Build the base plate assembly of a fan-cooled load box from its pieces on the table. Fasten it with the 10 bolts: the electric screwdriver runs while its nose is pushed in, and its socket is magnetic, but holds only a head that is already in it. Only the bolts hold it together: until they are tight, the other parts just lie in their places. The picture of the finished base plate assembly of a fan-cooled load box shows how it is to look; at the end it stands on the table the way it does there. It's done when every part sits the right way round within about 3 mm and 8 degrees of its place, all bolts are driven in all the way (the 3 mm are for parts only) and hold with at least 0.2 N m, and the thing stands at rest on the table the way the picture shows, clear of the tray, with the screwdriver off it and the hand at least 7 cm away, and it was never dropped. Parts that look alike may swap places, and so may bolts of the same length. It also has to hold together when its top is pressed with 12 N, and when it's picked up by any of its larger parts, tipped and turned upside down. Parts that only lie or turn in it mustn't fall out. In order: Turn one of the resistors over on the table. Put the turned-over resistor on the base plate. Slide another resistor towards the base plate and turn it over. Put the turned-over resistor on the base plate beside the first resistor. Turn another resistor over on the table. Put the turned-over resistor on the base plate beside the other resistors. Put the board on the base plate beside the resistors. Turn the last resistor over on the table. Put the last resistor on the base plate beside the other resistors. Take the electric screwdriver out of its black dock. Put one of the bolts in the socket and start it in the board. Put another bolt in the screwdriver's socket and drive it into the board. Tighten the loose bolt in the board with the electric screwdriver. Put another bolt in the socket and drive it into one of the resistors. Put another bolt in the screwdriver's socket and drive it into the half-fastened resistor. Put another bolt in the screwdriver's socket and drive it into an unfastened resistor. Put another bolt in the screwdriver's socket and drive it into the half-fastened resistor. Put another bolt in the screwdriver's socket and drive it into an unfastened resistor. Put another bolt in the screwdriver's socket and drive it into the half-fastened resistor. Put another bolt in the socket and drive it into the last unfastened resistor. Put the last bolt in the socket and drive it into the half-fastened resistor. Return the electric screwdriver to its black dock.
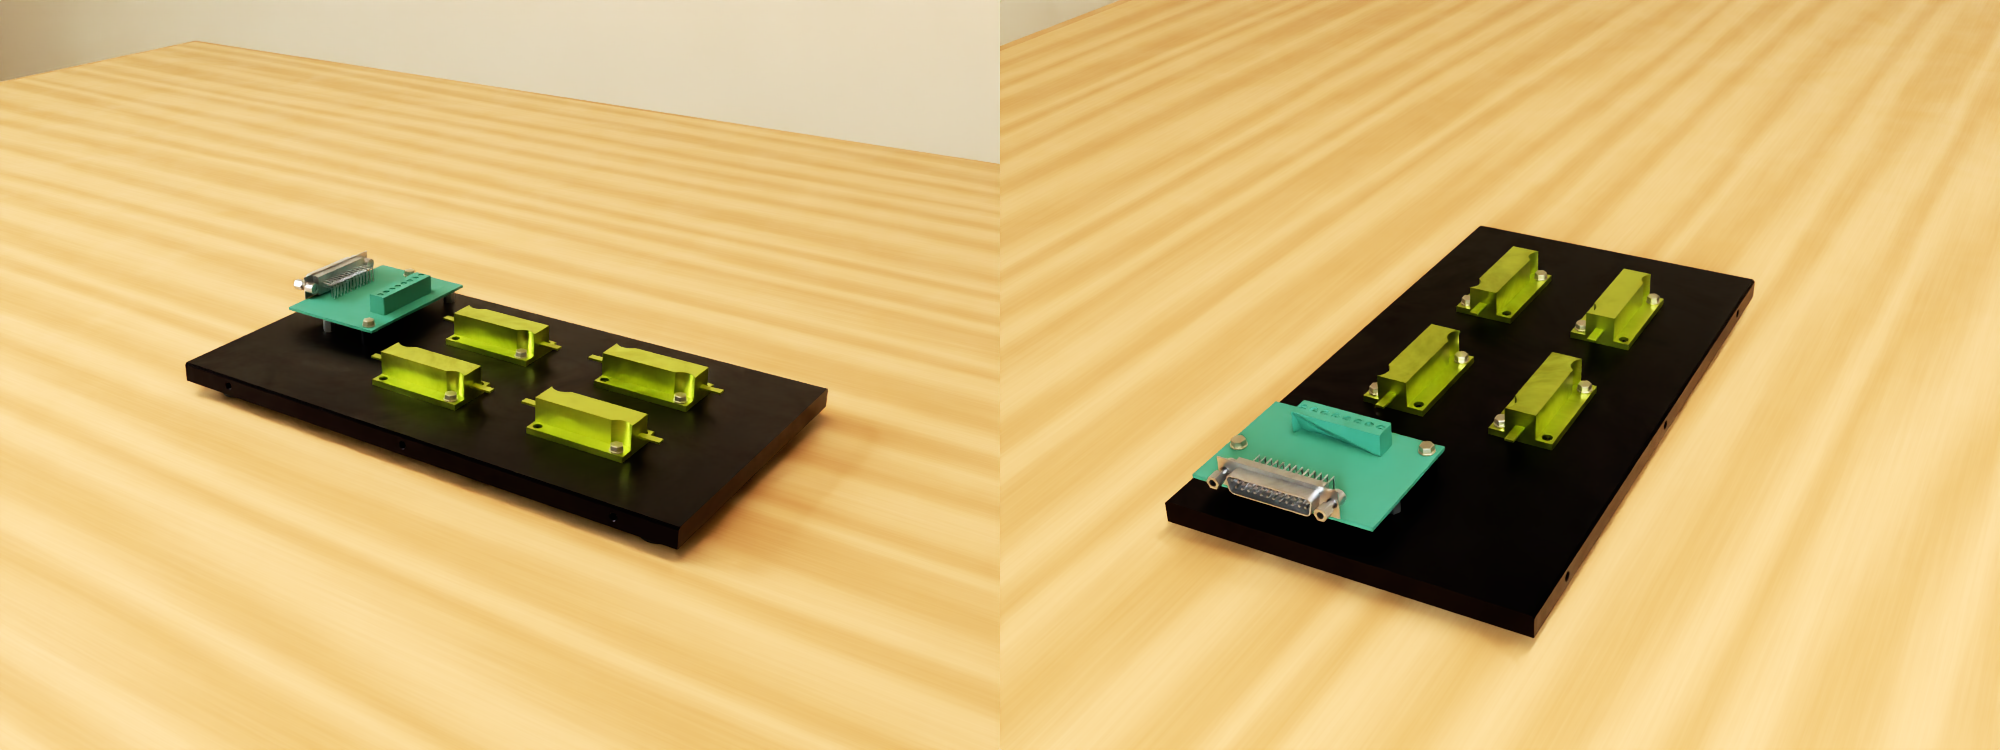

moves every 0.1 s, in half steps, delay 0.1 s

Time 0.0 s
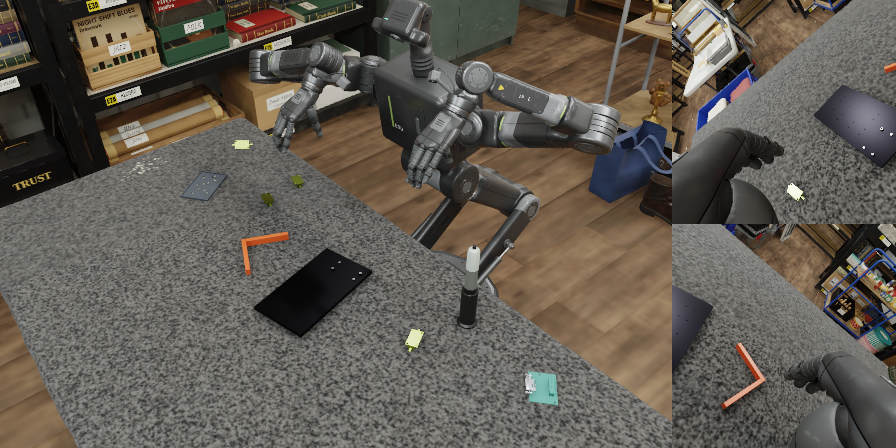C538 R468719624500600500420500440096t515488623i521606624m504606625r487607622l472604602e439697696 L545702558500600500580500560096t515512623i521394624m504394625r487393622l472396602e635686567

R500498502 L500498502
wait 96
R501494504 L501492504
R501480504e505478507 L503480506e508478509
R503464506498500500500e510458512 L503464506498500500500e513454516
R503448506498500502500e515442518 L503450506e515434520
R503444506e517436517 L503442506e513422518
